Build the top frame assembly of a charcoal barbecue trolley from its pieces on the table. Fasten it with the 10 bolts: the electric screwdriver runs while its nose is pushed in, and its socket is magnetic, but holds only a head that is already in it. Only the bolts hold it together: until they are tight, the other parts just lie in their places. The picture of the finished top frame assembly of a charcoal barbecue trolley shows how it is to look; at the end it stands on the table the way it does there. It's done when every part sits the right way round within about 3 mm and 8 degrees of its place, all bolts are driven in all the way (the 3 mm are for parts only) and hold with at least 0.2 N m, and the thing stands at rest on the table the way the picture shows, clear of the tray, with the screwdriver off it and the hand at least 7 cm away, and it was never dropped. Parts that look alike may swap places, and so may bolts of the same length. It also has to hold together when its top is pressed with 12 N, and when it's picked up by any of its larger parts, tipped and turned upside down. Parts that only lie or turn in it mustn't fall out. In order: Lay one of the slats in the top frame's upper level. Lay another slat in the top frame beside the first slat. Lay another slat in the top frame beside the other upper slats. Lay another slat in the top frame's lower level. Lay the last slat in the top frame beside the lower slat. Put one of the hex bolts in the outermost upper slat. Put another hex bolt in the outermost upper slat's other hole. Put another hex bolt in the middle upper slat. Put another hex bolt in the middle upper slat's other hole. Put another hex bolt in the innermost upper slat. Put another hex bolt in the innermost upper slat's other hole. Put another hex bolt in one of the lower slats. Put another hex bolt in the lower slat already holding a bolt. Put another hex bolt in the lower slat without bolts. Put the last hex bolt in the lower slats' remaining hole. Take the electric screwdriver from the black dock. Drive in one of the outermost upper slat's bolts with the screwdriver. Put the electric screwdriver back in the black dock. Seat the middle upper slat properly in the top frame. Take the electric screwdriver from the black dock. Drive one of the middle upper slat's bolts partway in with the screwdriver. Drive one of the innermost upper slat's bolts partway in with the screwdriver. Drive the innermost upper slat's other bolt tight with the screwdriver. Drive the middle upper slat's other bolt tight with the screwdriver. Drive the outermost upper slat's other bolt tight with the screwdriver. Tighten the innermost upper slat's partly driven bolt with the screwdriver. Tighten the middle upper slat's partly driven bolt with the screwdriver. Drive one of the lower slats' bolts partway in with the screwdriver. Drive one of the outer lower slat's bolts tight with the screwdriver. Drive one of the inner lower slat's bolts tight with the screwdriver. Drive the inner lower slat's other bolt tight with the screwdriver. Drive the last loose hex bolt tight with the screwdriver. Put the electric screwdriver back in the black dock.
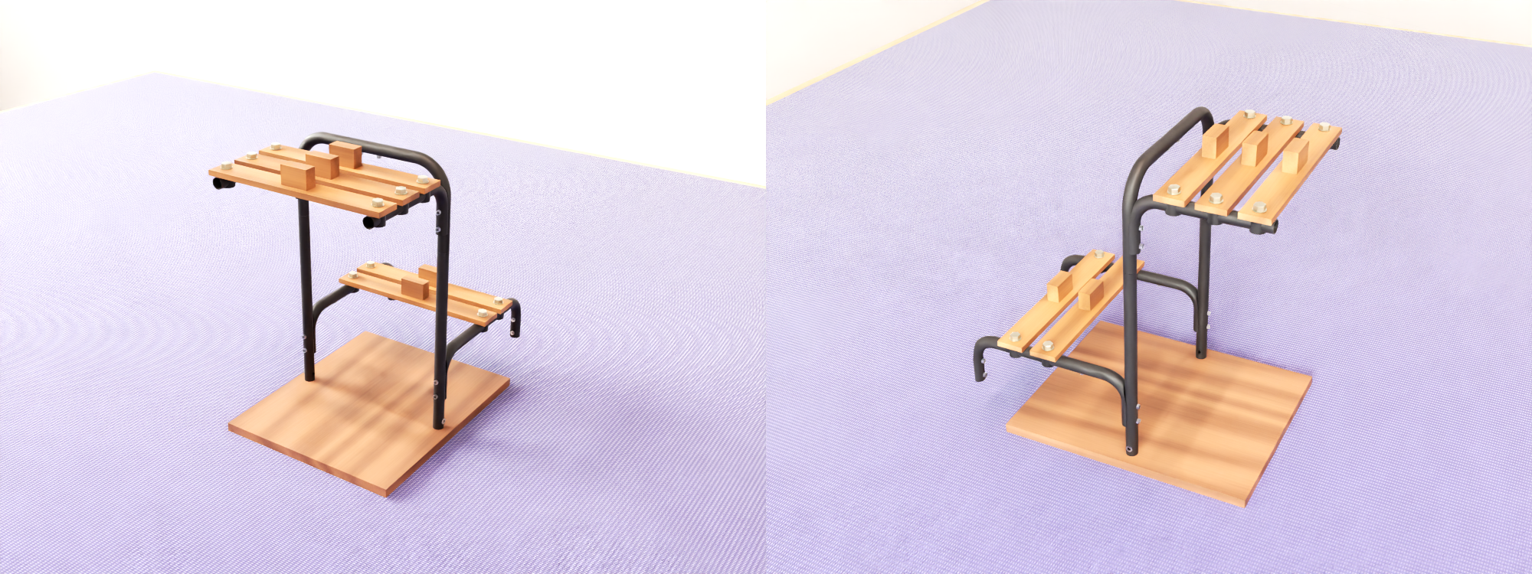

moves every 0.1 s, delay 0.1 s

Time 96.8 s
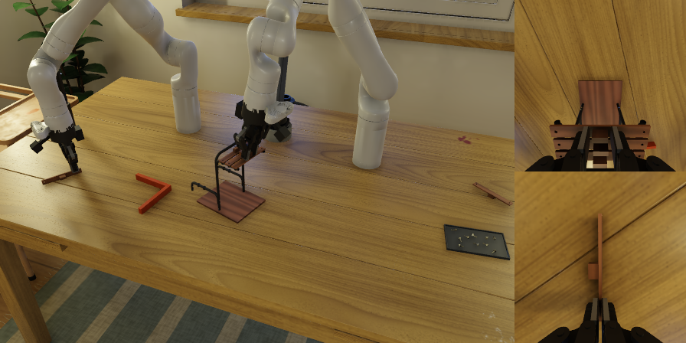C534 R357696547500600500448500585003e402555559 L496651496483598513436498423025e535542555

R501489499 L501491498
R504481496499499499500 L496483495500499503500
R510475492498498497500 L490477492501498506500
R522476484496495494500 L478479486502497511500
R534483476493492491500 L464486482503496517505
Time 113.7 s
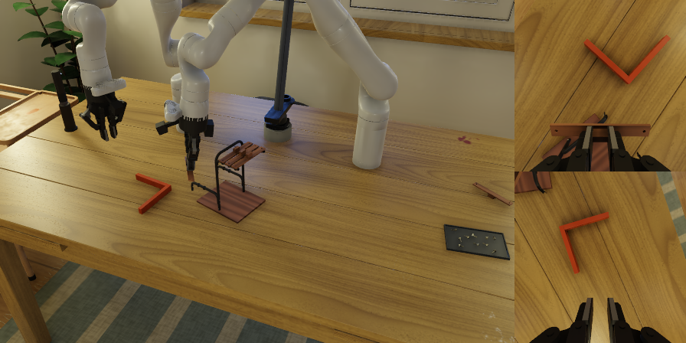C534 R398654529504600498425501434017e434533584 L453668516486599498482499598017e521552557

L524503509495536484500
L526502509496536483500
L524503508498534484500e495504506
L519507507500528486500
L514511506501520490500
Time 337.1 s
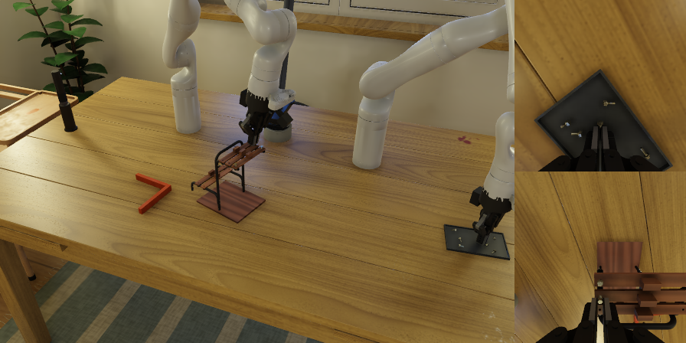C534 R499652515488599512434501425006e463549561 L644696462499600500420499441002e658562518

R500500500499500499500
R500500500498500498500
hold
hold
hold
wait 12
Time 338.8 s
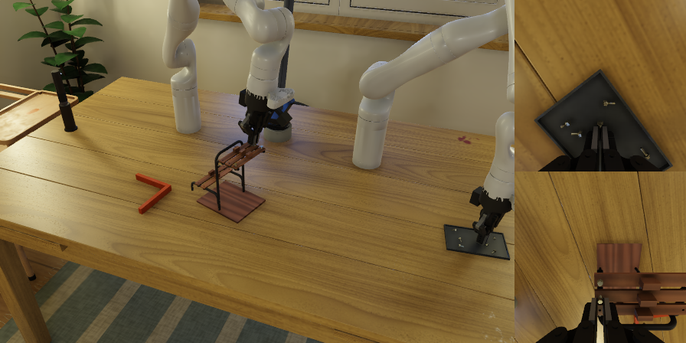C534 R499652515490599510434501425006e462548562 L644696462499600500420499441002e658562518

hold
hold
hold
hold
hold
hold
hold
hold
hold
R500501500
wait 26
R500501500500500500514
R500501500500500500508
hold
hold
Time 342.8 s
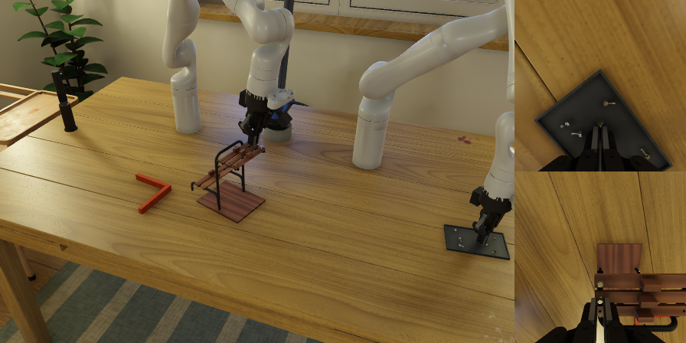C534 R499652515490599510434501425007e462548562 L644696462499600500420499441002e658562518

hold
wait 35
R500497500 L500499500
R501492499 L499493501
R505486498499503499500 L498485501500502500500
R511481497498510498500 L495476503501506501500
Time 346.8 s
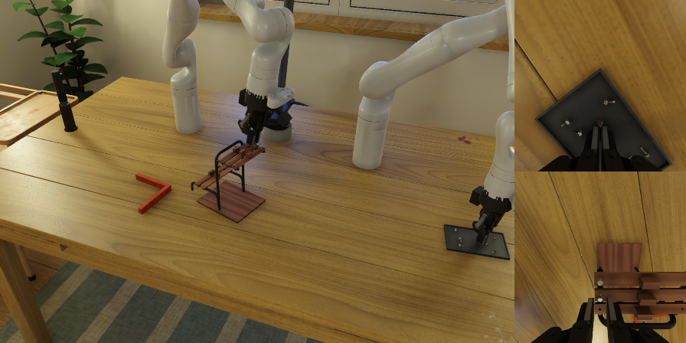C534 R499651515490599510434501425014e462548562 L644695462499600500420499441002e658562519

R517484496497519496500e505496508 L489475507504513503500
R523495495496528493500e514494515 L480480511506524506500e520513512
R526505496496533492504e520494518 L474487514507531508500e534530508
R526507496497533492500 L475492516507531508500e529531501
R524505495498532491500e506497509 L475493515507531509500
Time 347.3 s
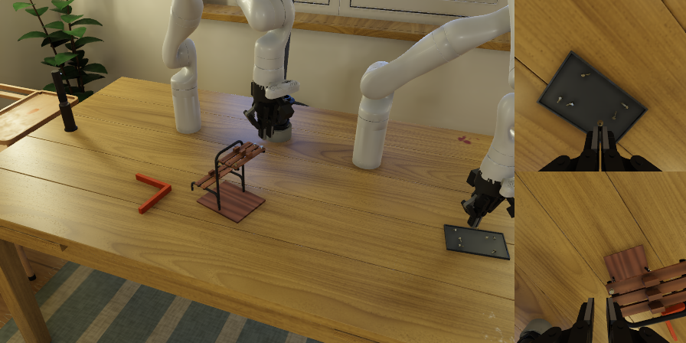C534 R510646513502600507410505456014e467546568 L635685467493599508405496470002e664564525

R523506496500531491500 L475494516507531511500
R523507497501531491500 L474494516506530512500
R523507497503531490500 L474494516505530513500
R524506496504532489500 L472494516504531514500
R524506496505533489500 L472493517503532515500
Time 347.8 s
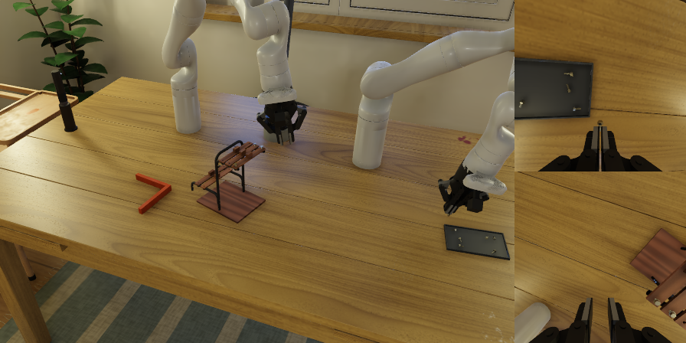C534 R523649510521598501403520514018e469545571 L621680476483596524406478524002e671575522

R526506496507533489500 L472493517503532516500
R526506496509532489500 L472492517503531518500
R526508497510533488500 L470492517502531520500
R527508497512533487500 L469492518501532521500
R528508497514533486500 L469492519501532523500
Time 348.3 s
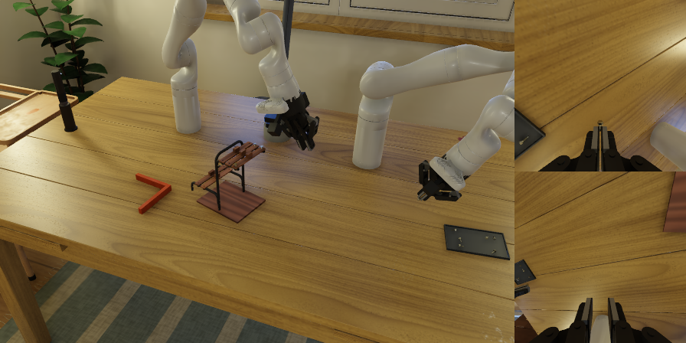C534 R536653507539592496435531570018e471545570 L606675487474588540445452569002e676589516

R528508496515533486500 L470492518500531524500
R529507497517531485500 L469492518499529525500
R529507497519530485500 L470492518498527525500
R527508496520530485500 L473493517498524524500
R528507496521528484500 L478494514498520520500
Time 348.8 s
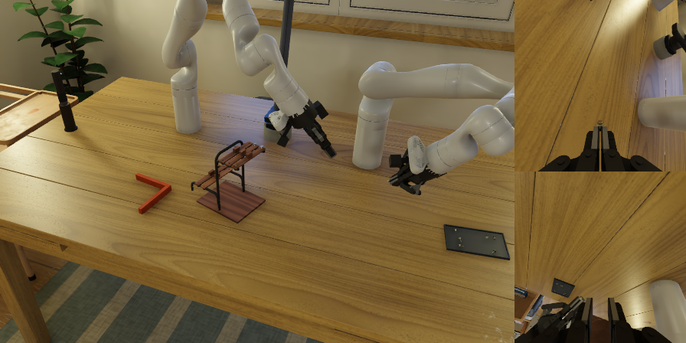C534 R550656505556582493488516598018e472549566 L592671497466577554507444583002e678610506

R527508496522526484500e501513483 L484496509499513514500
R527507496522525485500 L491498506500508509500
R527508498522522485500
R526509497521519486500
R524511497515513490500
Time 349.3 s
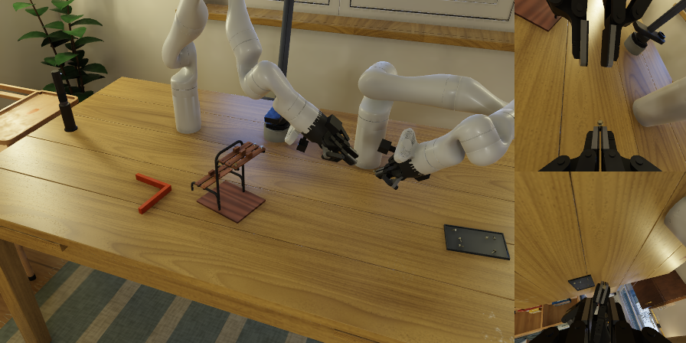C534 R565661503574566491539469587018e473555558 L585668503462568563545454577002e677621502

R523510498508507494500 L500500500
R518509498
R512508499
hold
R502501501500500499500
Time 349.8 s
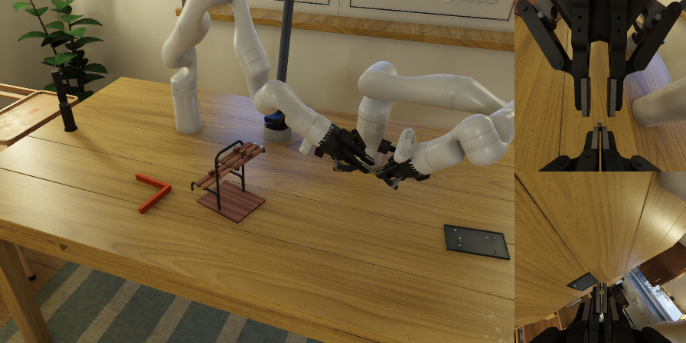C534 R575666501579561490546452575018e476563552 L585668502462568563544454577002e677621502

hold
hold
hold
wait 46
R503502500
R506505500
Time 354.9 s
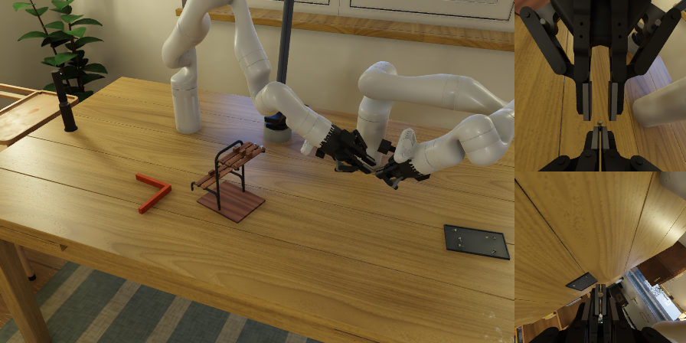C534 R576666501579560490545452575018e476563551 L585668502462568563544454577002e677621502

R508506500
R506504500
R503502500
R501501500
hold
